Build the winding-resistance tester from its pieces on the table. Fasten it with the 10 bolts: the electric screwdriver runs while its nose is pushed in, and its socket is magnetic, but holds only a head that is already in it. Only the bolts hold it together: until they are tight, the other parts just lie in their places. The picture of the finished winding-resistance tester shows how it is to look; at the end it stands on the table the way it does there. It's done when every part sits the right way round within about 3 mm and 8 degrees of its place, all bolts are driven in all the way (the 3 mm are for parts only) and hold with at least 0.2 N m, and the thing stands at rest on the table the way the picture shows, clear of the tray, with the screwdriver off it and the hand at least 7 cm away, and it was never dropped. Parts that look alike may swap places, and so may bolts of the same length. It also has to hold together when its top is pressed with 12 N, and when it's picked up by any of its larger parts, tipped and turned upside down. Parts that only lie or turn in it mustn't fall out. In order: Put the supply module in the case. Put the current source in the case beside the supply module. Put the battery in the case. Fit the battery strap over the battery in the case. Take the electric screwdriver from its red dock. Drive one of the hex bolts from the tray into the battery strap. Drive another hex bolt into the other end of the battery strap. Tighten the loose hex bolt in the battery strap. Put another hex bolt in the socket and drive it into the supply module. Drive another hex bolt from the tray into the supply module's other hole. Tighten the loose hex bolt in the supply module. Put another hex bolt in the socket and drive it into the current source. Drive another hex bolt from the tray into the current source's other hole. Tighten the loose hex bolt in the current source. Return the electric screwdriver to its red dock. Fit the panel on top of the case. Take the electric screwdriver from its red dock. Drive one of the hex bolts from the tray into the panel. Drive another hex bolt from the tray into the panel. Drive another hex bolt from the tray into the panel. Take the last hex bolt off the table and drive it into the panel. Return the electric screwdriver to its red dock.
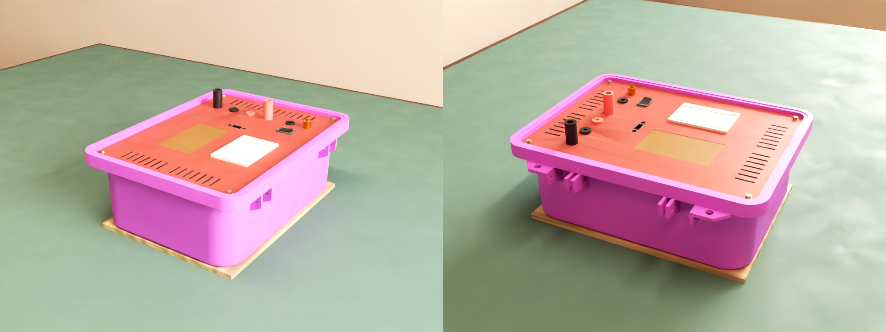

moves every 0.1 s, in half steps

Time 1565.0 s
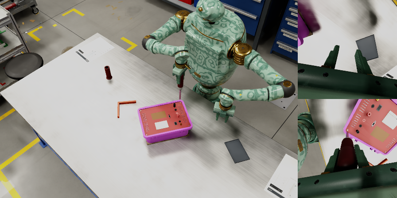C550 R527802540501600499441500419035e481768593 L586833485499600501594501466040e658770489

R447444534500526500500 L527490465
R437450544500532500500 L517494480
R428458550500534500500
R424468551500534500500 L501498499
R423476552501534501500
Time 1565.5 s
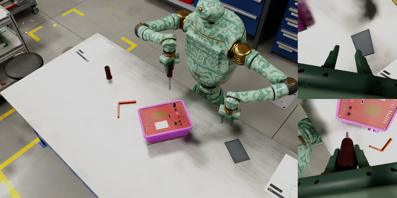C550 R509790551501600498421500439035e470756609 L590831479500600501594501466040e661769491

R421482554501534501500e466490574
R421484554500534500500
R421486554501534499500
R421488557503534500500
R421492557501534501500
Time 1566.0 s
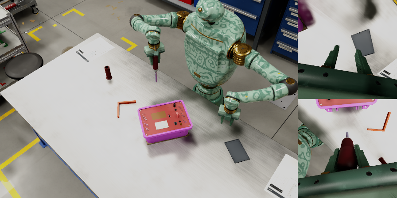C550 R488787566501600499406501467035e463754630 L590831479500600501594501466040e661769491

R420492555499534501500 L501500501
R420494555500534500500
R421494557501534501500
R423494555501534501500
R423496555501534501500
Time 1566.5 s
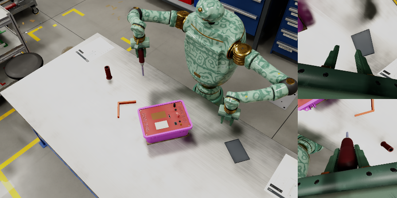C550 R467785580500600499400500498035e461754649 L590831479500600501594501466040e661769491

R421498557500534500500
R420500555500534500500
R421500554501534501500
R424500554501534501500
R424500554500534503500
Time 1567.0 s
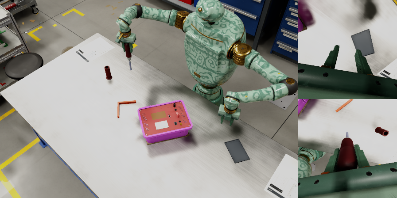C550 R445786595500600499405501530035e462756661 L590831479500600501594501466040e661769491

R423504555500534503500
R421506554500534500500
R426504553500532500500
R426506553501532501500
R424512554501534501500
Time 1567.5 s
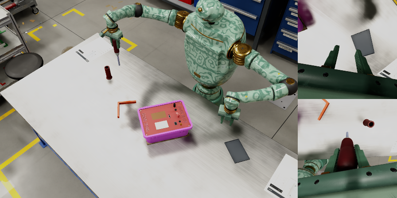C550 R424788610500600499419501558035e463758666 L590831479500600501594501466040e661769491

R424518554501534501500
R424520554500534503500
R428526550500532503500
R434536544500532503500
R444544537501530501500
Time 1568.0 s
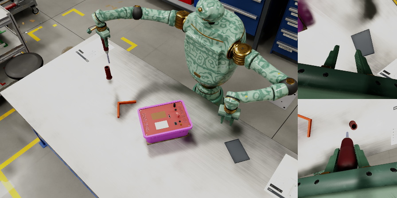C550 R404795624499600499441500581035e461761663 L590831479500600501594501466040e661769491

R457544528500524500500
R471538519500518503500
R486526511500510503500
R496516504500504500500
R501506499500502500500
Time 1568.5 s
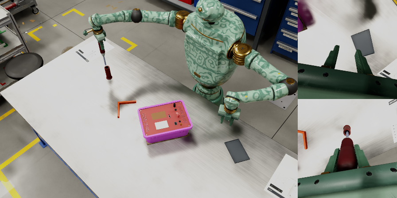C550 R397805629499600499454500589035e461765661 L590831479500600501594501466040e661769491

hold
hold
hold
R500496500
hold
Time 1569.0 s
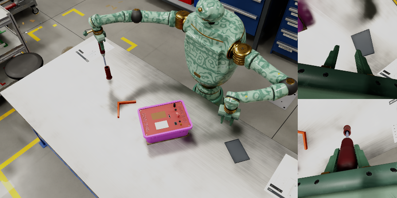C550 R397805629499600499454500589035e461765661 L590831479500600501594501466040e661769491

hold
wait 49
R503500500
R504504501
R506512503
R506520503
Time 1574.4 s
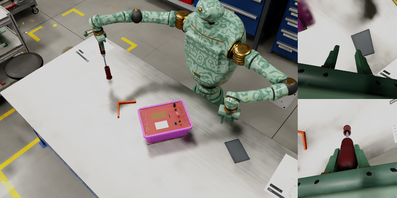C550 R397807629499600499454500589035e461766662 L590831479500600501594501466040e661769491

R504530504
R504540504
R501552501
R500558500
R500558500
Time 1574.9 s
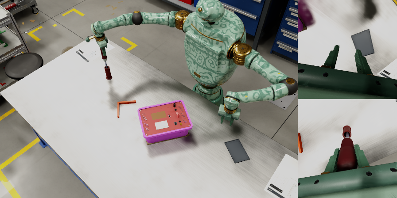C550 R398820629499600500454500589035e461772664 L590831479500600501594501466040e661769491

R501556499e503516500
R503548500
R503540503500500500500
R503534500
R501524499
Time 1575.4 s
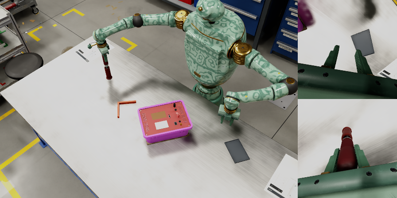C550 R398834629499600499454500589035e462777664 L590831479500600501594500466040e661769491

R501514499
R501508501
R501502501
R501500501
hold
hold
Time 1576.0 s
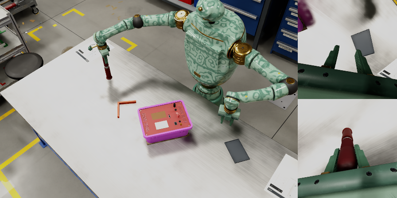C550 R398837629499600499454500589035e462778664 L590831479500600501594501466040e661769491

hold
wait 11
R503500500500500500522
hold
hold
hold
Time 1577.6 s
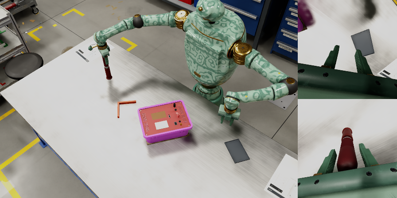C550 R398837629499600499454500589057e462778664 L590831479500600501594501466040e661769491

R500498500
R500488500
R501478501
R503462500
R503448500
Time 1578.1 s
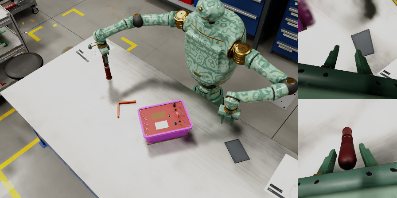C550 R398832629499600499454500589057e462776664 L590831479500600501594501466040e661769491

R503434500
R501428501
R501434501
R501444501
R500460500
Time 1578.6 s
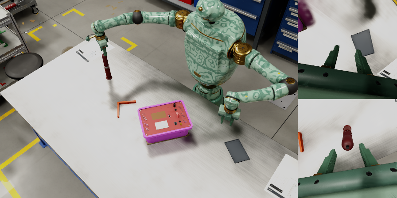C550 R398815629499600499454500589057e462770665 L590831479500600501594501466040e661769491

R499474499
hold
R500496500
hold
hold
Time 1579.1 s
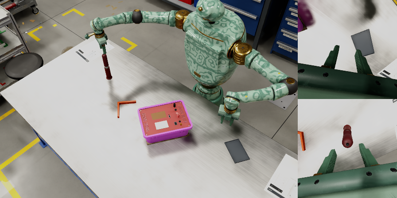C550 R398812629499600499454500589057e461768664 L590831479500600501594501466040e661769491

hold
hold
hold
hold
hold
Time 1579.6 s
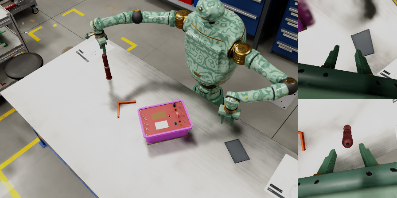C550 R398812629499600499454500589057e461768664 L590831479500600501594501466040e661769491

done
